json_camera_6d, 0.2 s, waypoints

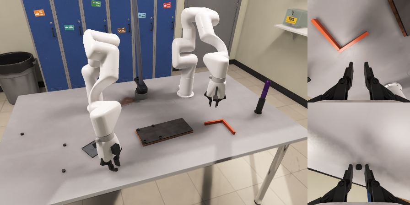R -185 285 996, 15 89 43, 57 -43 70, 28. L 363 0 1296, -2 85 53, -96 -17 23, 26. Camera 816, 2 -84 -54
{"right": {"position": [-0.185, 0.285, 0.996], "rotation": [-0.807, -0.137, 0.575, 0.571, -0.431, 0.699], "gripper": 0.028}, "left": {"position": [0.363, 0.000, 1.296], "rotation": [-0.282, 0.508, -0.814, -0.959, -0.165, 0.230], "gripper": 0.026}}

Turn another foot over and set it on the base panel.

{"right": {"position": [-0.185, 0.292, 1.000], "rotation": [-0.807, -0.137, 0.575, 0.571, -0.431, 0.698], "gripper": 0.028}, "left": {"position": [0.363, 0.000, 1.296], "rotation": [-0.282, 0.508, -0.814, -0.959, -0.165, 0.230], "gripper": 0.026}}
